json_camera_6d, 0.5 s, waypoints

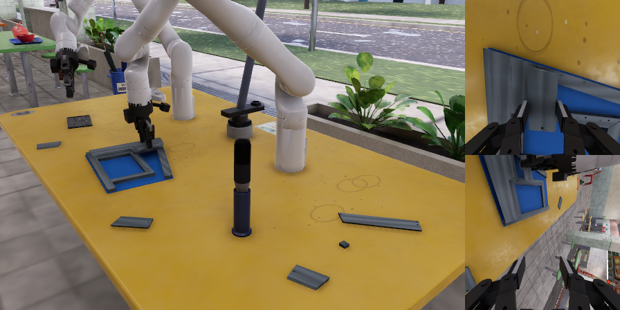R -552 -229 1339, 24 84 -49, 18 -54 -82, 54. L -288 -49 1325, 2 86 51, 54 42 -73, 43. Camera 536, 0 -92 -39
{"right": {"position": [-0.552, -0.229, 1.339], "rotation": [0.955, -0.111, 0.276, 0.176, -0.538, -0.825], "gripper": 0.054}, "left": {"position": [-0.288, -0.049, 1.325], "rotation": [0.839, -0.293, 0.458, 0.544, 0.421, -0.726], "gripper": 0.043}}

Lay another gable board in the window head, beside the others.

{"right": {"position": [-0.552, -0.229, 1.339], "rotation": [0.955, -0.111, 0.276, 0.175, -0.538, -0.825], "gripper": 0.054}, "left": {"position": [-0.285, -0.032, 1.332], "rotation": [0.865, -0.274, 0.420, 0.501, 0.428, -0.752], "gripper": 0.037}}
